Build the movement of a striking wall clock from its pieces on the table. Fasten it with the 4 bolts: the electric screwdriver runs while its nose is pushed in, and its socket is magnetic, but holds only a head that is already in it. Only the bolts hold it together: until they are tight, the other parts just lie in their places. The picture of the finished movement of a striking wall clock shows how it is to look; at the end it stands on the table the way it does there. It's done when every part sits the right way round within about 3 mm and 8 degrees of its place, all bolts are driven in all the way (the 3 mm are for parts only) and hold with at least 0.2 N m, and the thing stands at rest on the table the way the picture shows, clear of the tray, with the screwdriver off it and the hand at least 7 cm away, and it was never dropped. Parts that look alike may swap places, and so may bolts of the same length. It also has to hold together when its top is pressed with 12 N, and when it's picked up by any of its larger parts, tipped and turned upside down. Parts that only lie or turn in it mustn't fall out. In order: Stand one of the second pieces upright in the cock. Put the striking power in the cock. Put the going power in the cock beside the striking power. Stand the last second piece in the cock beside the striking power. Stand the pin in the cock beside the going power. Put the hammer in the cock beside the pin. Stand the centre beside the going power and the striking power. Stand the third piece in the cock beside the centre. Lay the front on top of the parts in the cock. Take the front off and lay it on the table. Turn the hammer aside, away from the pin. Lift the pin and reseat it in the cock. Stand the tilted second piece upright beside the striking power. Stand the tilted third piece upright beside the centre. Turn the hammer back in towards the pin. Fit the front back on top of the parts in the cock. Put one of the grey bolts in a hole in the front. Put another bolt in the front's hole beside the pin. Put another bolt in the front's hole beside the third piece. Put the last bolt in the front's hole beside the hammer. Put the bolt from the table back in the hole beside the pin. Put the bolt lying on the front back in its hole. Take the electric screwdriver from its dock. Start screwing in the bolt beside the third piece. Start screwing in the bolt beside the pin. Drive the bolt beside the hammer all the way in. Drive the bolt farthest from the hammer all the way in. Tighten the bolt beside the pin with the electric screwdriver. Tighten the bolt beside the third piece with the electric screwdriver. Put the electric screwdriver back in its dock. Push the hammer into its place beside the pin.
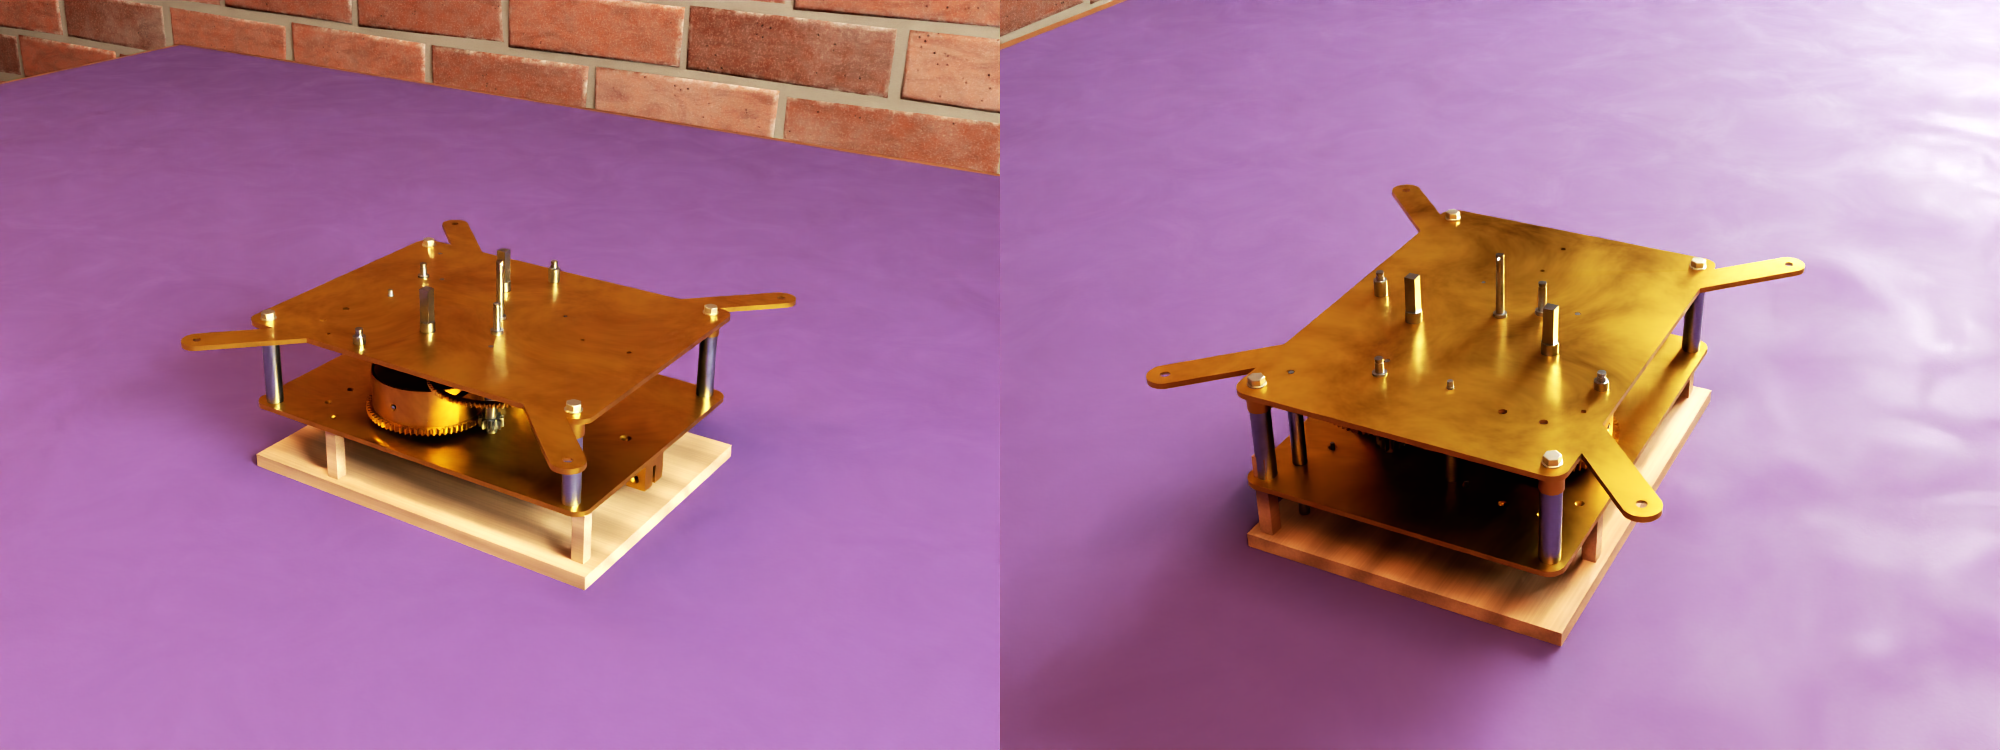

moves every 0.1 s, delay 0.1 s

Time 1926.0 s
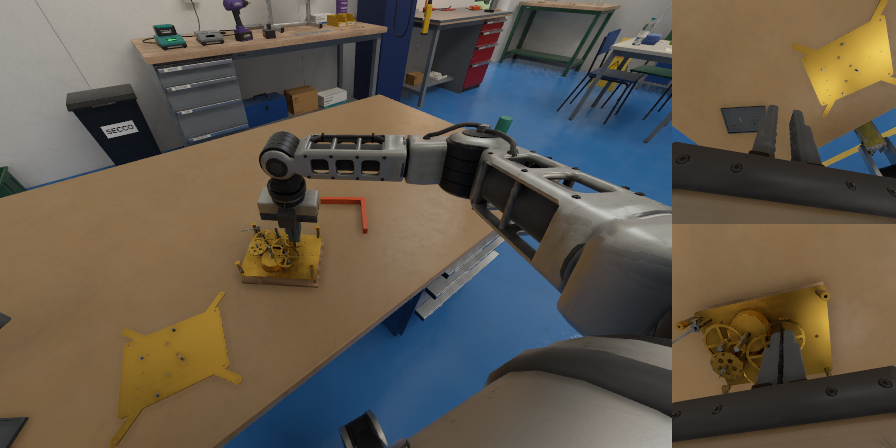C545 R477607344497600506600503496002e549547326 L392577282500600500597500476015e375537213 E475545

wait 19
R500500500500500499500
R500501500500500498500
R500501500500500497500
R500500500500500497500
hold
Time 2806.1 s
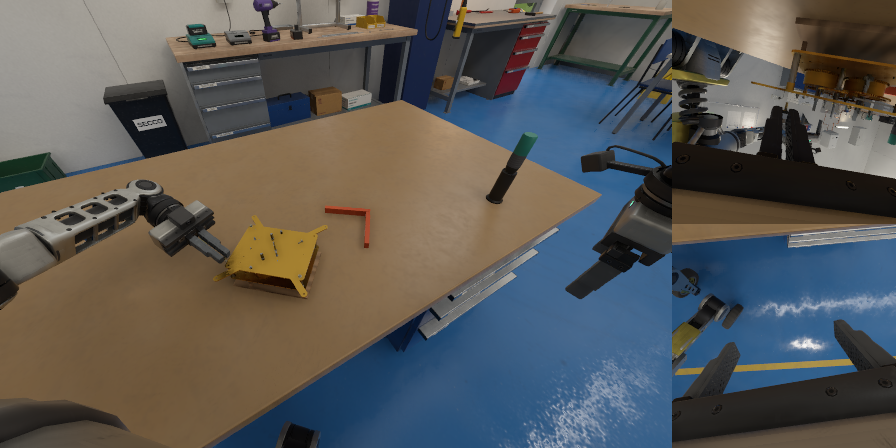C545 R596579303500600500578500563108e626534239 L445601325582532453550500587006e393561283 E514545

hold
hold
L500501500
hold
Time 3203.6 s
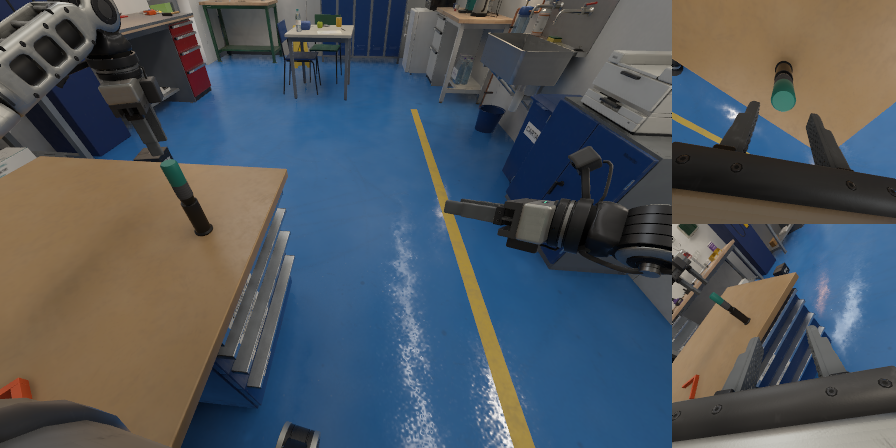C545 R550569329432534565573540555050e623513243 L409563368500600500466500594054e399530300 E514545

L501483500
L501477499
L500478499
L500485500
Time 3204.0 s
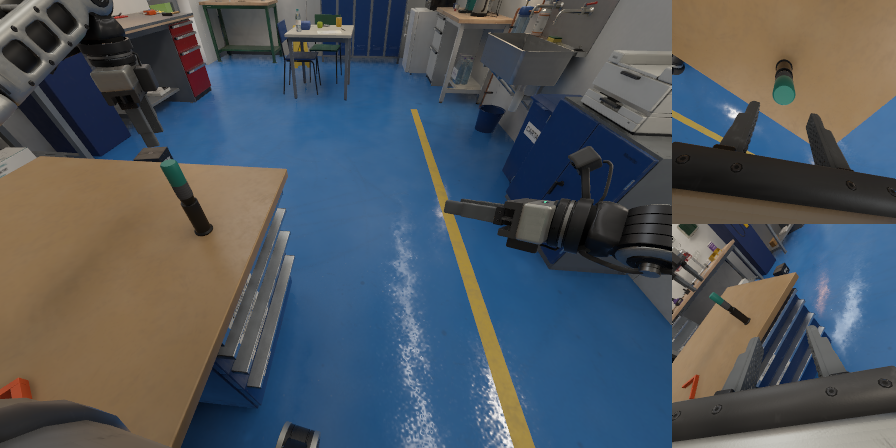C545 R550569329432534565573540555050e623513243 L409557368500600500466500594054e400527301 E514545

L500494500
hold
hold
hold
hold
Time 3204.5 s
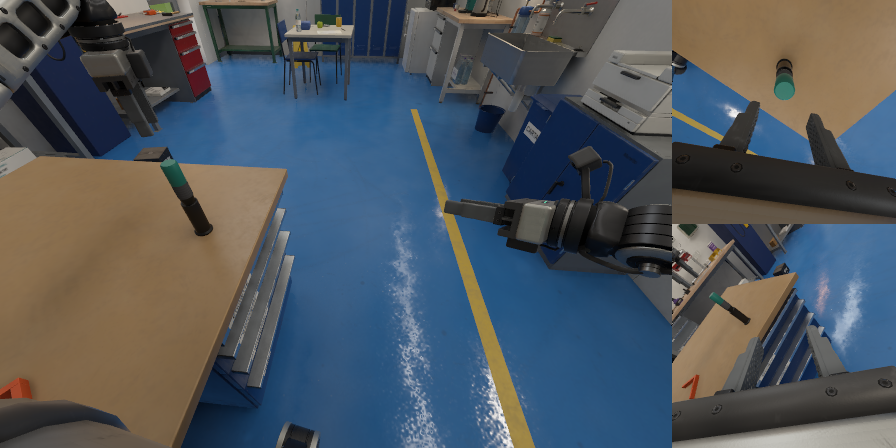C545 R550569329432534565573540555050e623513243 L409553368500600500466500594054e401526302 E514545

B498500501
R498500500 L498500499 B493500504
R496499501500499500500 L495500496500499500500 B486500509
R494499502500498500500 L491499494500498500500 B477500514
R492499503500498500500 L489499493500498500500 B470499518
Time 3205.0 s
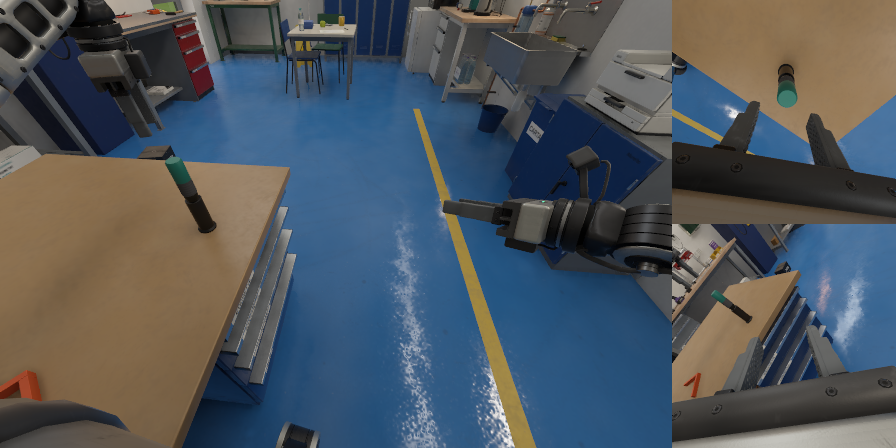C545 R549569329432534565573541555050e623513243 L408553367500600500465500594054e400526301 E514545

R491500502500498500500 L489499493501498500500 B463499522
R492500502 L490500493 B457499527
R492499503500498500500 L489500493500498500500 B451499530
R492499503 L489499493 B445498533
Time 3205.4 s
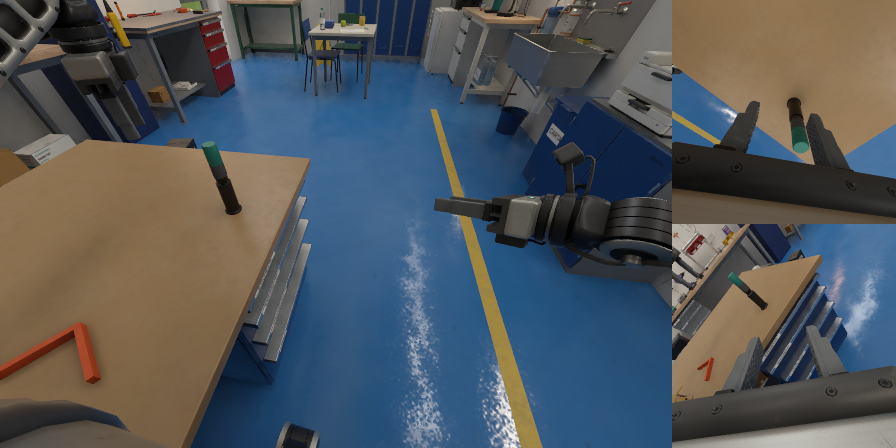C545 R546569331430534563571541557050e621513247 L404553365500600500463500593054e397526298 E514545

R493500502500499500500 L492499495500498500500 B440498536
R495500501500499500500 L493500495 B437498539
R495499502501498500500 L493500495500499500500 B434498541
R495500502 L494500496500499500500 B432497542
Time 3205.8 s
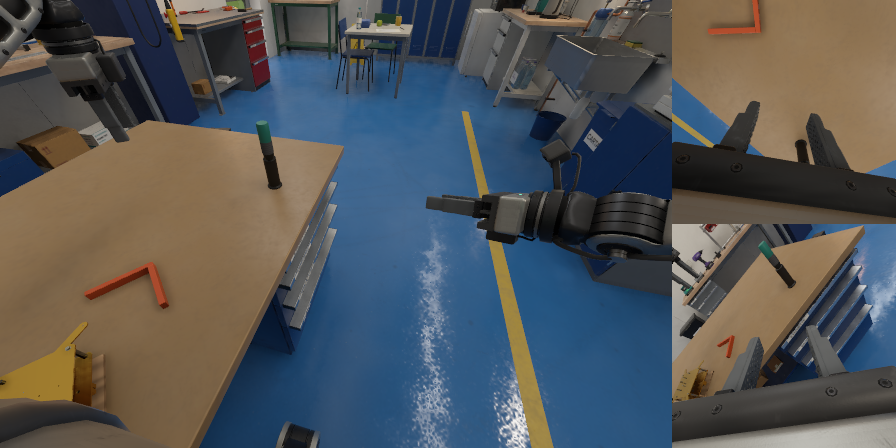C545 R543569332429534561570541559050e620512250 L400553363500600500460500592054e395527296 E514545

R497500500 L496499497 B430497543
R499500500 L498499498 B429497543
R499500500 L498500498 B429497543
B430497543
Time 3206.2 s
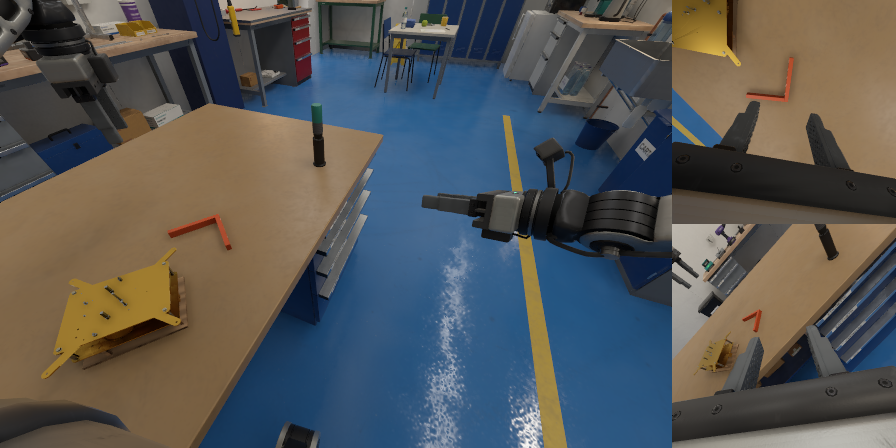C545 R541569333428534560569540560050e619513251 L398553361500600500459500591054e394527295 E514545

B432497542
R501500500 L502500502 B435498540
R503500499 L504500503 B439498538
R504500499 L505500504 B443498535
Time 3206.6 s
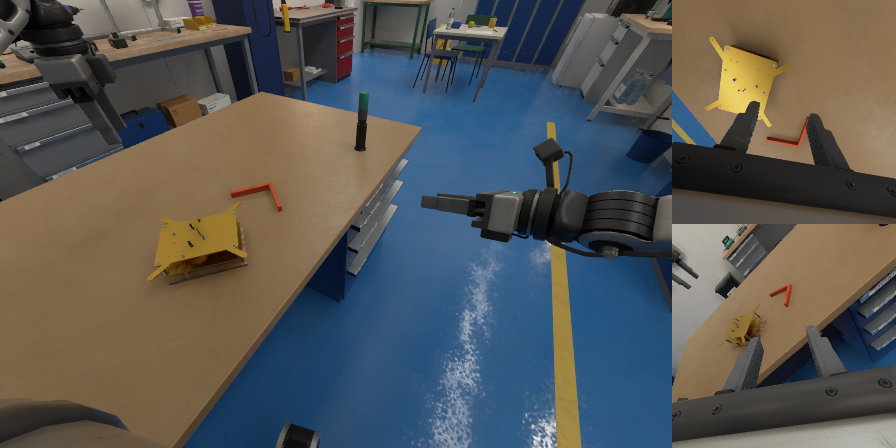C545 R541569333428534561569540560050e619513252 L398553361500600501459500591054e394527295 E514545

R505501499500501500500 L506500504500501500500 B448498532
R506501498 L508500504 B453499529
R506501498499501500500 L508500505499502500500 B459499525
R507500498499502500500 L508500506 B465500521
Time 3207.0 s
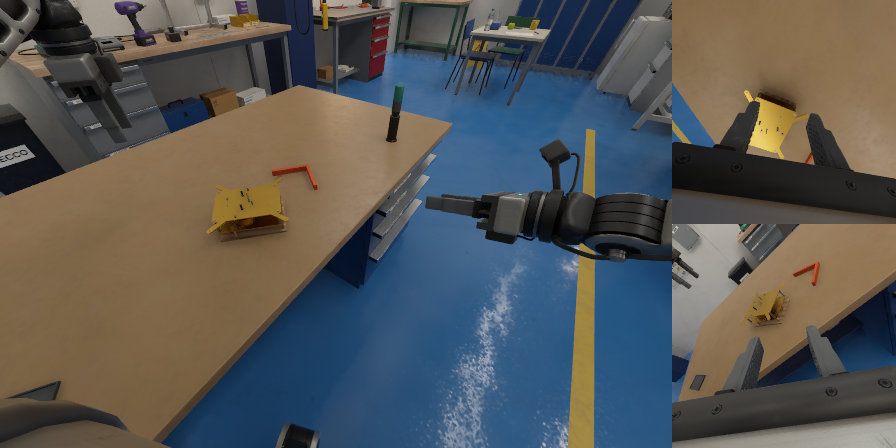C545 R543569332429534561570540559050e620512250 L400553363500600501460499592054e395527297 E514545

R508500498500502500500 L510500506500502500500 B473500517
R508500498500502500500 L511501506 B480500512
R509501498500502500500 L511501507500502500500e506496505 B488500507
R509501497500502500500 L511501508500502500500 B496500504
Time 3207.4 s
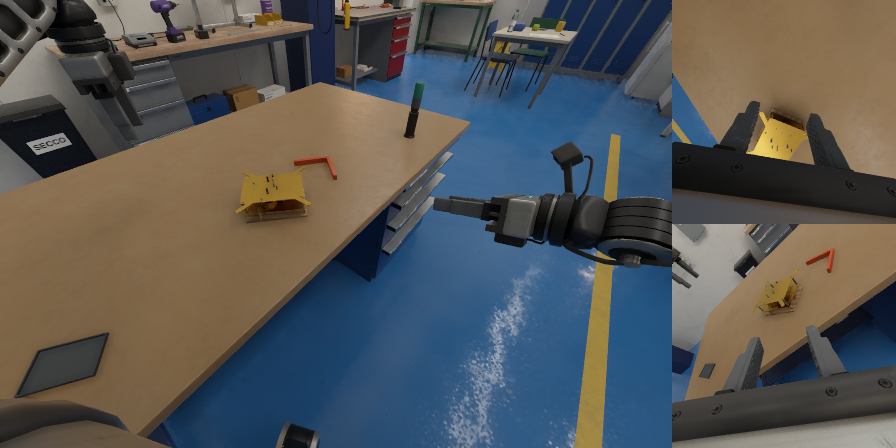C545 R546568331430534563572540557050e622513247 L404553365500600500463500593054e398527299 E514545

R505501498 L507500505 B506500511
R497500503500499500500 L496500498500499500500 B518500526
R485501508500496500500 L480501488499496500500 B530501543
R477501511500494500500 L471502482499494500500 B538502555
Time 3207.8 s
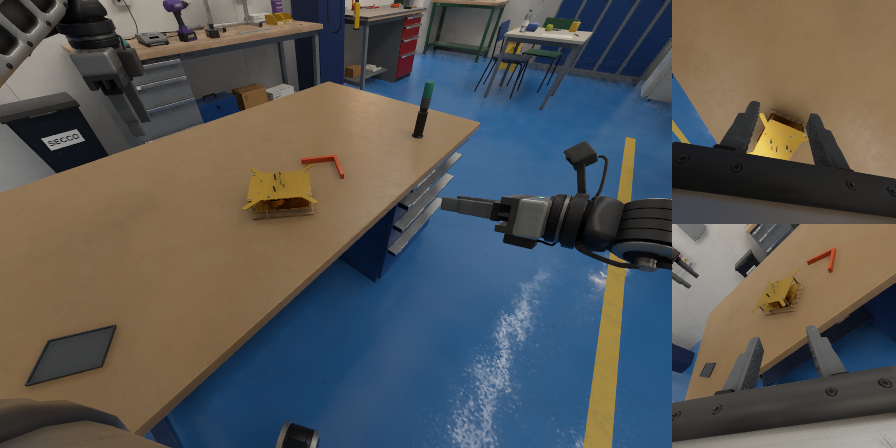C545 R548567330431534564572540556050e622512245 L406552366500600501464499593054e399525300 E514545

R477501510500494500500 L471502482500494500500 B542502561
R484500506500496500500 L479500486500496500500 B541502561
B537502554
R503499498500501500500 L505500503500501500500 B528502542
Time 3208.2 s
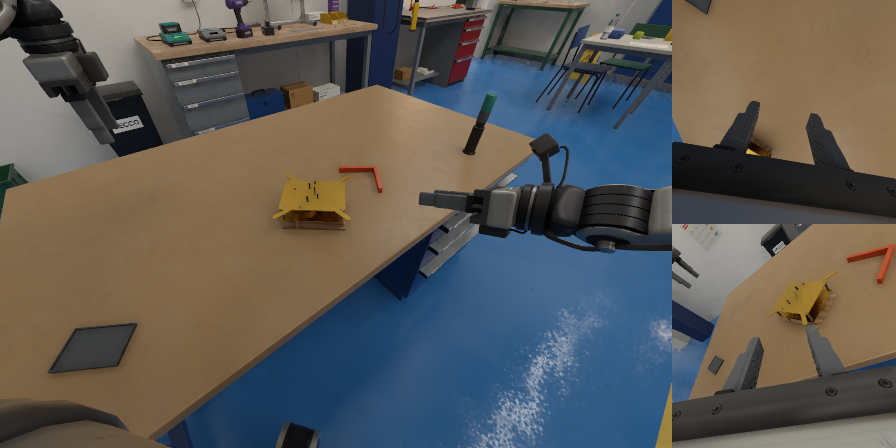C545 R539568334426534558568540562050e617510253 L395552359500600500456500590054e391526292 E514545

R513499494500504500500 L517500511500504500500 B516501525
R521499490500506500500 L527499518500506500500
R526499488500506500500 L532497519500506500500
R521500490500505500500 L527499516500505500500
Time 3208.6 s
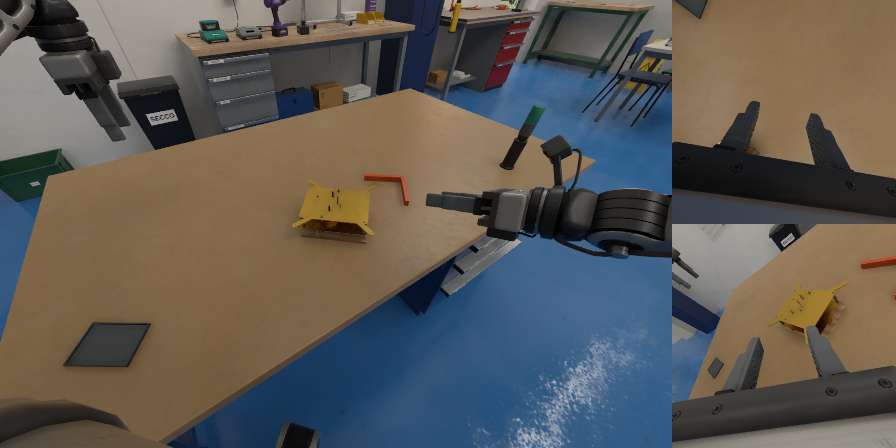C545 R544567332429534562571540558050e621512248 L401552363501600500461500592054e396525297 E514545

R511500495500503500500 L514501510
L505501504
hold
Re500497502 L500499500501501500500
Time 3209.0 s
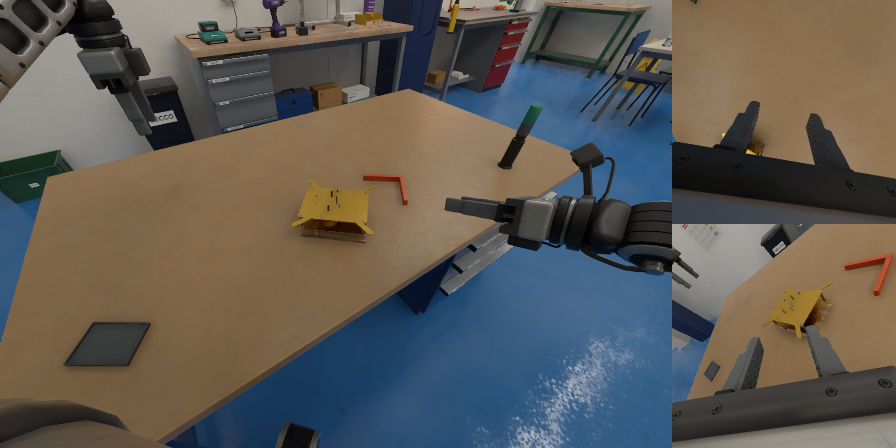C545 R550567329432534565573540555050e623513242 L409552368500600500465501594054e401525302 E514545

R501500500 L500500501
L500501500500500500500
L500501500
L500499500500500500500
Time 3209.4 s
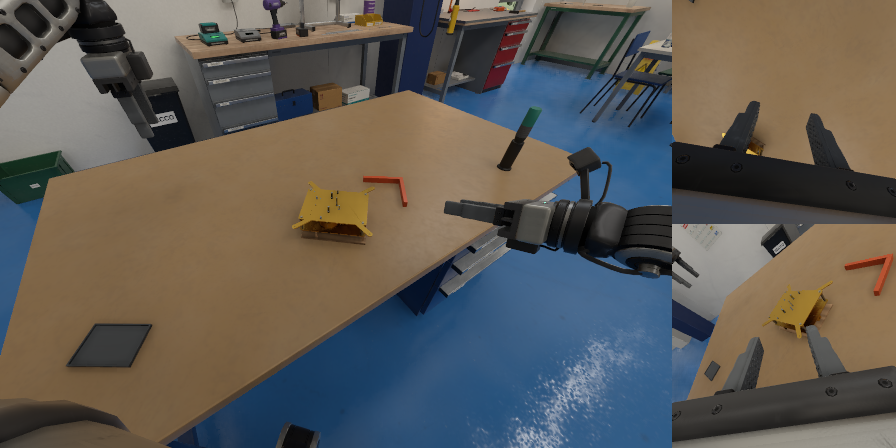C545 R550569329432534565573540555050e623513243 L409554368500600500466500594054e401526302 E514545

hold
L500500500
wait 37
L499501500500500501500
L499502501500501502500
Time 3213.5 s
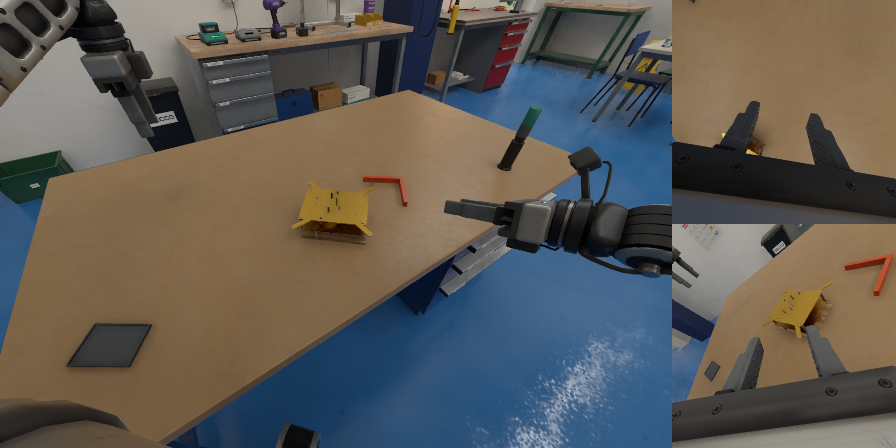C545 R550569329432534565573540555050e623513243 L409553368500600500466500594054e401525302 E514545

L498503502500502504500
L498504504500502506500
L497505505500502508500
L497505506501503510500
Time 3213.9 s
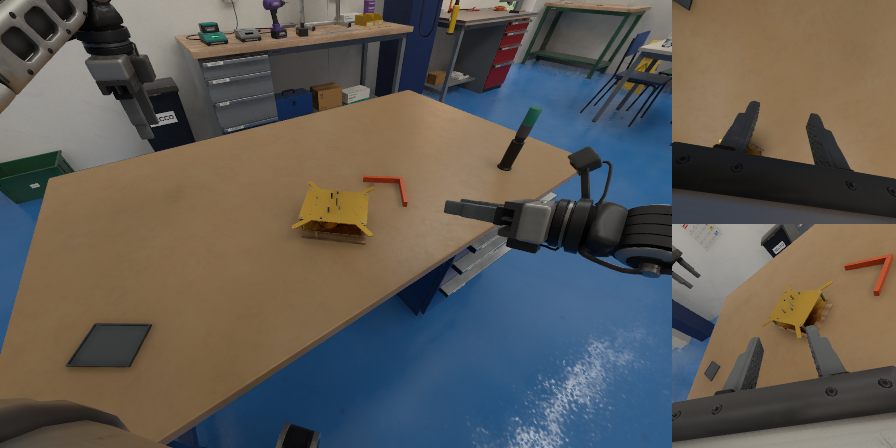C545 R550569329432534565573540555050e623513243 L408555369495600500468498595054e402526302 E514545

L496506507501504512500e506505505
L495506507500505514500
L495505509500506515500e509506506
L496504510501506517500
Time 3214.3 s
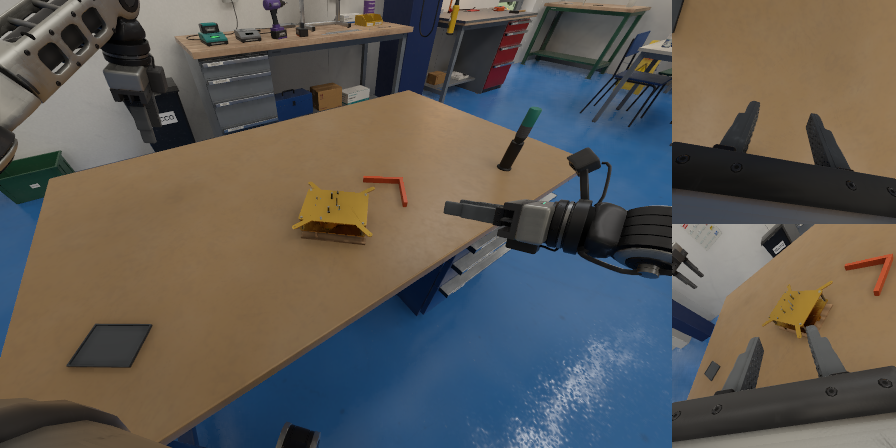C545 R550569329432534565573540555050e623513243 L406558372477597502474492596054e404527304 E514545

L496503511501507519500e511507507
L497501512501508520500
L499498514501509521500e513509507
L502494515502509523500
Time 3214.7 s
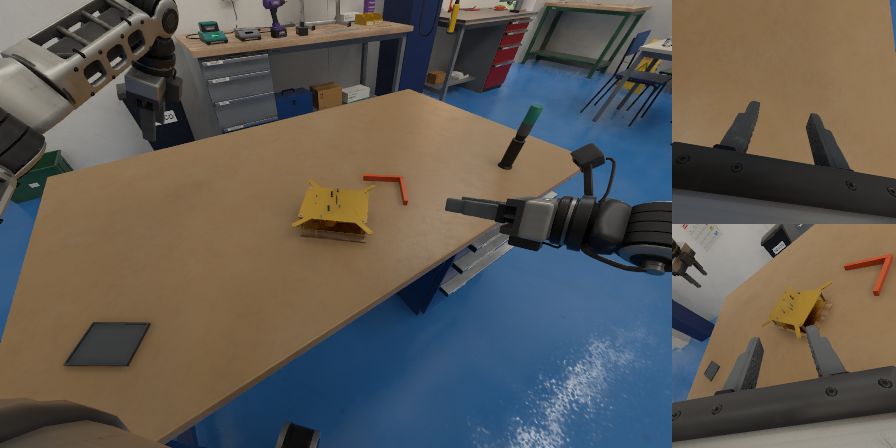C545 R550567329432534565573540555050e623512243 L405557377452587506488486598054e409528307 E514545

L504493515502510524500e515511507
Re502498503 L508489516502511525500e516512507
L512488516502511526500e517513507
L517485517503512527500e516512505
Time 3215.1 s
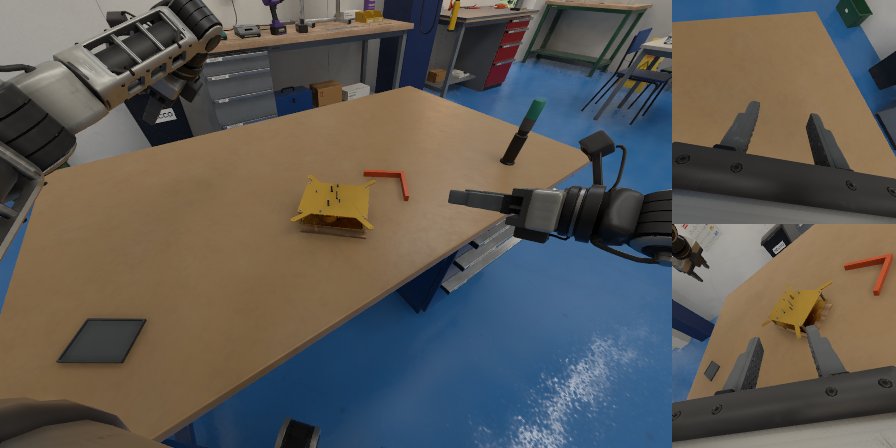C545 R550564329432534565573540555050e622508242 L406551383429568516506483598054e415529311 E514545

L521487517504514528500e514516503
L526487518504516529500e511518501
L529488518504520530500e505520498
L531496520502527532500e492527492
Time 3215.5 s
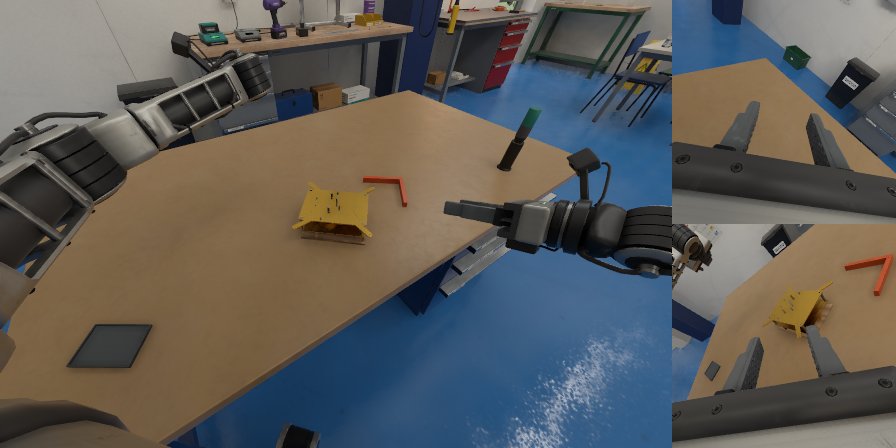C545 R550569329432534565573540555050e623513243 L416549391412529537535487593054e422541312 E514545

L530509520499535531500e477528483
L526523514494537528500e464526475
L523530506492536523500e460518471
L523534500490535518500e461513470
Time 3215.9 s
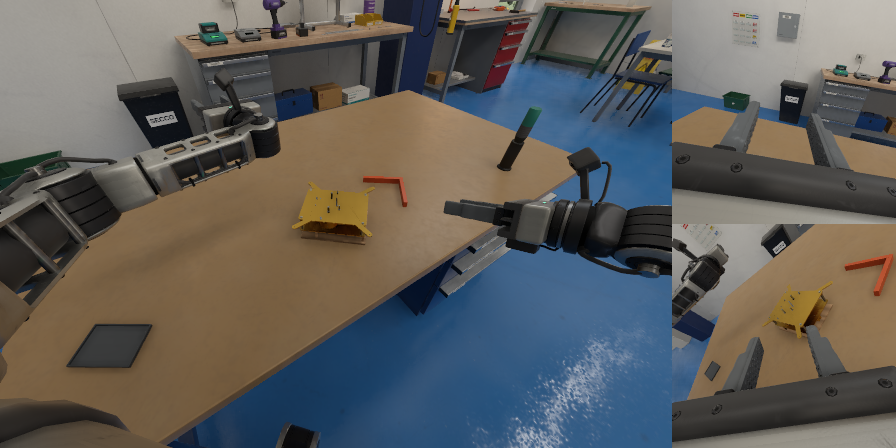C545 R550569329432534565573540555050e623513243 L429552399435494576575514565054e414552306 E514545

L524532495490533513500e466507471
L525531493490531509500e472504474
L526528492491529505500e478502478
L527525492491527501500e483502482
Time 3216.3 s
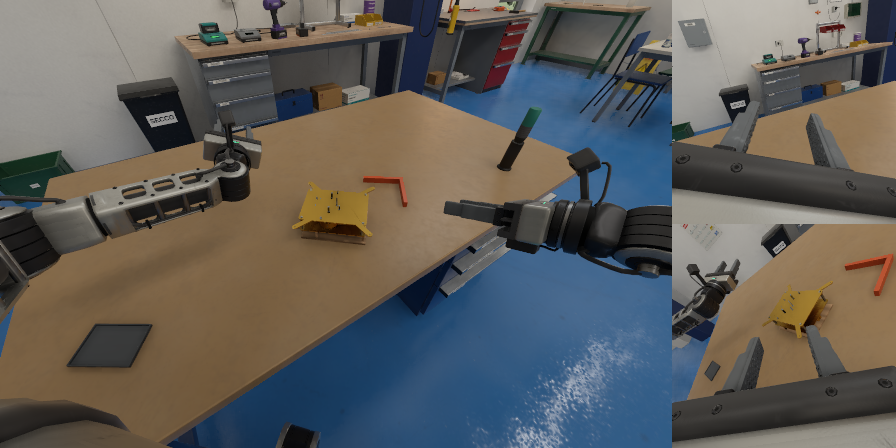C545 R550569329432534565573540555050e623513243 L440567397480498598590538519054e400556294 E514545

L527520492492525498500e487502486
L525515492493523496500e491502488
L522512492493522495500e493503490
L520509491493521493500
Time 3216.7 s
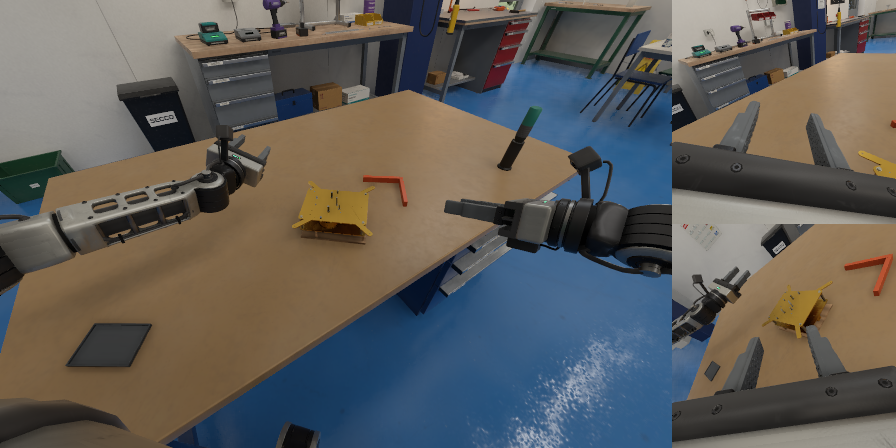C545 R550569329432534565573540555050e623513243 L451575394518509598591537480054e394557287 E514545

L518506490494520492500e496504492
L516502489495519492500
L515501487495518492500
L512499485496517492500
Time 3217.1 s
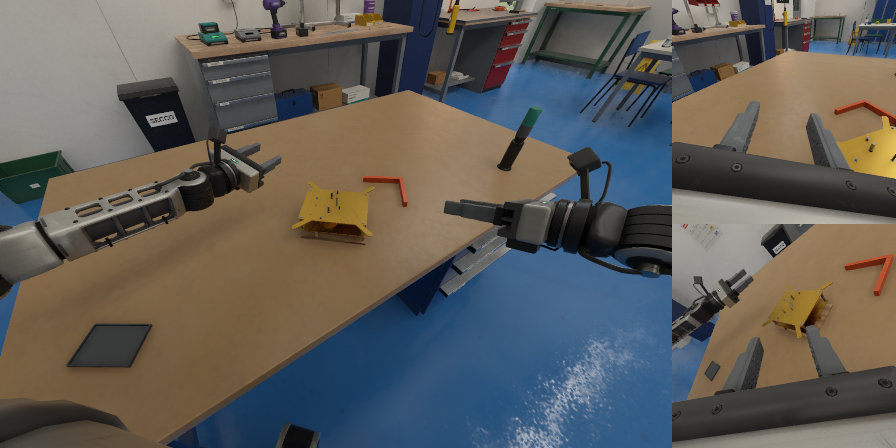C545 R550569329432534565573540555050e623513243 L460578390548514587583524450054e392559284 E514545

L509496484497516492500
L507496483497515493500
L506494483498514493500
L504494483498513494500
